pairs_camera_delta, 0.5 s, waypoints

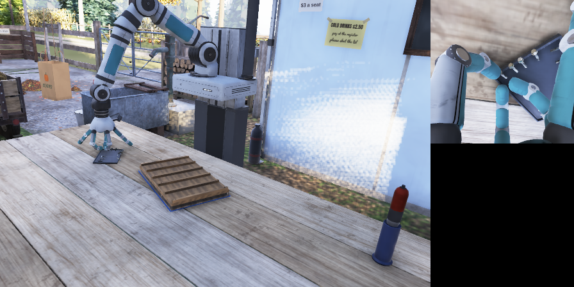R -493 22 1378, -6 94 35, 10 35 -93, 18, tips 0 -17 133, 109 -35 132, 10 14 133, -10 14 132, -113 -37 129. Base. Camera 1293, 5 -94 -34

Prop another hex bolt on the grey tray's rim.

position x=+4 y=-37 z=-25 rotation rx=+0.6 ry=-7.3 rz=-2.7 grip=+1 thumb thumb_x=+0 thumb_y=-1 thumb_z=+0 index index_x=+4 index_y=-1 index_z=-4 middle middle_x=+1 middle_y=+0 middle_z=+0 ring ring_x=+0 ring_y=+0 ring_z=+0 little little_x=+0 little_y=+0 little_z=+0 | base forward=+0 left=+0 turn_left=+0.0
